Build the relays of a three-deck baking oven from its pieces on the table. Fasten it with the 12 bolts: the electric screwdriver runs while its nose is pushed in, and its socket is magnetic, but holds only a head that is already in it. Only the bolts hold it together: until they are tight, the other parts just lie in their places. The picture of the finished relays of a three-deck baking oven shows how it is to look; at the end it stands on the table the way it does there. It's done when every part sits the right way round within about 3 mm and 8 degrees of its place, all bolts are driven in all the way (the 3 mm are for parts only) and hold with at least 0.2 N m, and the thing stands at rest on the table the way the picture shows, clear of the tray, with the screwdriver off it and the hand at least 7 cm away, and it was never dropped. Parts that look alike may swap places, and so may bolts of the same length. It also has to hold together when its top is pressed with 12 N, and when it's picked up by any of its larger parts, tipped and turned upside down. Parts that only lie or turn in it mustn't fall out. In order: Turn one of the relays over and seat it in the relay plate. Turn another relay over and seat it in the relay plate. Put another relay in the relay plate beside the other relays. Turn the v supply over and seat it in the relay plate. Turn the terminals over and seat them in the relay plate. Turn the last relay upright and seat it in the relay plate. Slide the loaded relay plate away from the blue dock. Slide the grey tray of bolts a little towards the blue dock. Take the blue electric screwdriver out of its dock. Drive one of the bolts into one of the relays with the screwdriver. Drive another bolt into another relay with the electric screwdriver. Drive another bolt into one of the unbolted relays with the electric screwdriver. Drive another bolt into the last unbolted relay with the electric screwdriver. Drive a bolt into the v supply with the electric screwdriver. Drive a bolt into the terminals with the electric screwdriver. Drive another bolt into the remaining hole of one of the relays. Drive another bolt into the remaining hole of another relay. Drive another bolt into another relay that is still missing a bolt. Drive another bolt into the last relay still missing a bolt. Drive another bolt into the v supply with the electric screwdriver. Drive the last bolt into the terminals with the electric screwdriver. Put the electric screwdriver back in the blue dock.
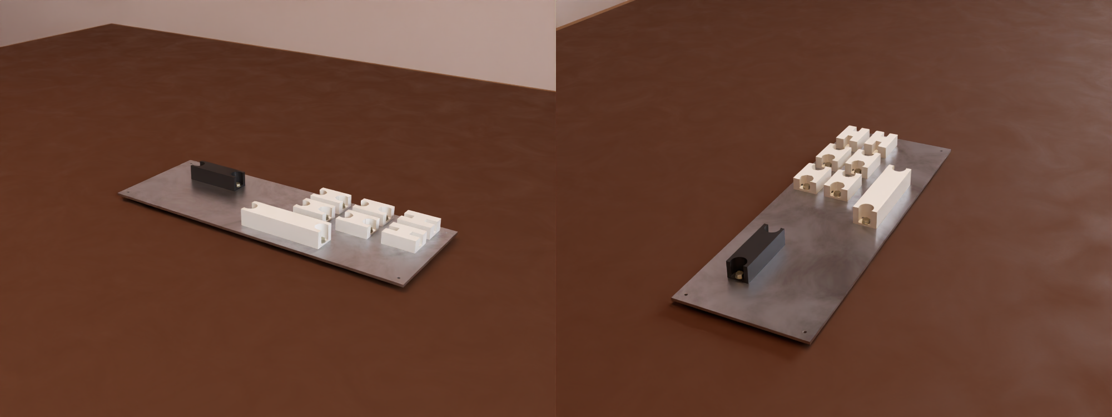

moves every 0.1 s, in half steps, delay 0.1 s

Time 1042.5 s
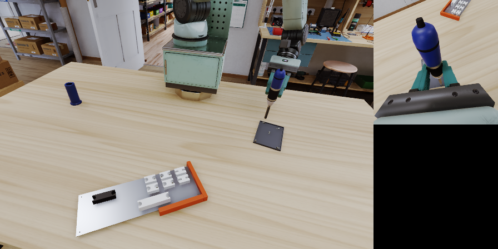C538 R579583401468572439411500546033e556471425

R504510470526476489500
R504512468527476491500
R508514469525476491500e445502465
R510516468527476493500
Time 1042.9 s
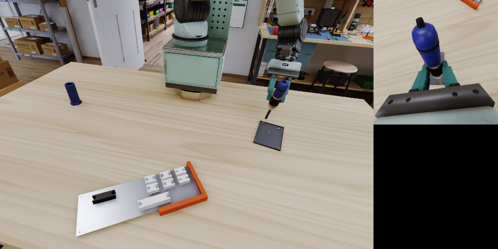C538 R580586394484585450404500529033e544467419

R513516472528476495500
R517518473528476495500
R520518474526476497500
R520520476527476499500
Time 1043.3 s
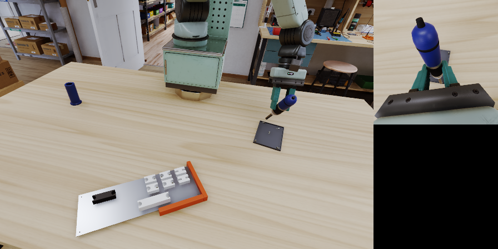C538 R583590388496595468401500511033e533471410

R523522479527476499500
R524524481527476499500
R526526483527476501500
R527528486528476503500
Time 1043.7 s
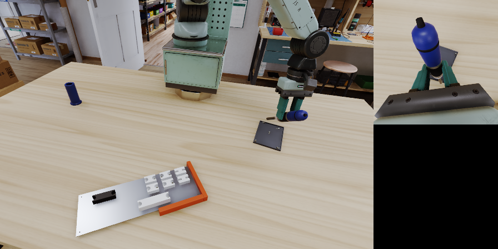C538 R588595383500599488400499493033e527483400

R530528490528476505500
R530530490527474507500
R527534493522478506500
R522536498518484504500
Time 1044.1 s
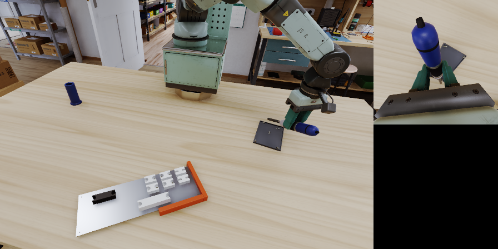C538 R594602380496599510403499474033e529501393

R512526499511490503500
hold
hold
hold
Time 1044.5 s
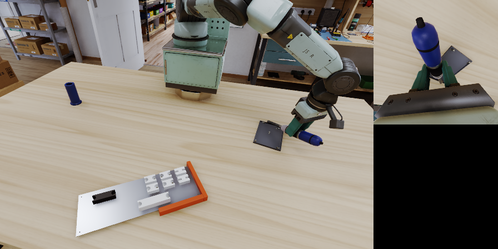C538 R597607380493598519406499466033e534511392

R500498500
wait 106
R498502499500498500500
R495506497500494500500
R494508500
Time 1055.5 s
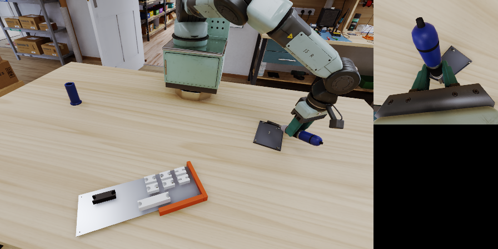C538 R597607380493598519406499466033e534510392

R496510501500498500500
R499510502
R499508502
R499506502
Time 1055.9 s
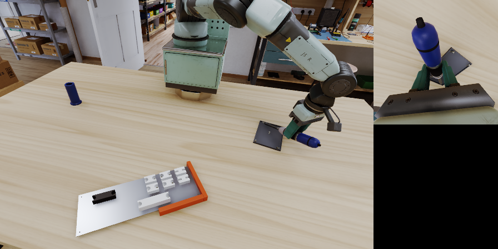C538 R596610380492598519407499464033e534512392

R499502502
hold
R499500502
R502502506498496499500
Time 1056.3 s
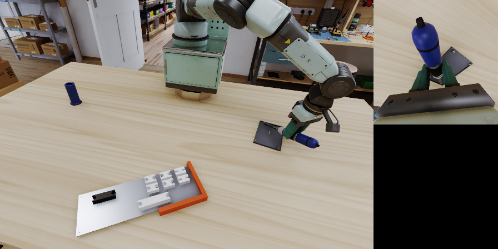C538 R596611381492598520407499464033e534512392

R506502509498490499500
R514500513498482499500
R520500513496478499500
R523500515498474499500
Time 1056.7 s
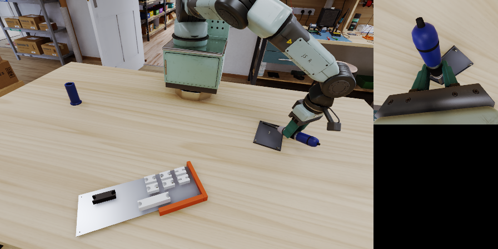C538 R597611383490598519410500457033e535513392

R521500515497476497500
R518500514497478497500
R513502511498484499500
R508502508498492499500
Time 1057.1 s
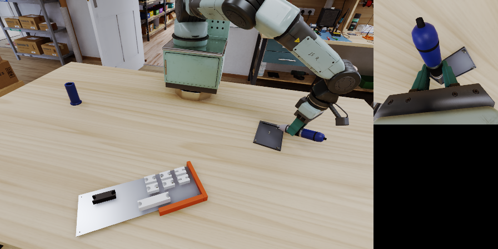C538 R601611386487598517419500441033e540513394

R505500505
R507500504497496497500
R515500508497490497500e504508501
R517502510497488497500
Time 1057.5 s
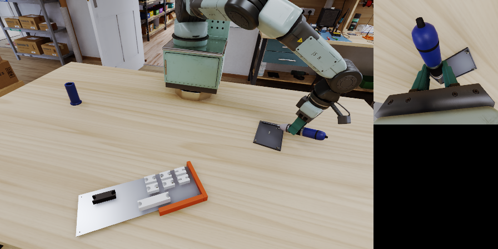C538 R603611388486598516422499437033e541513395

R514502507499490496500
R510500506499494496500
hold
R501500502497500497500
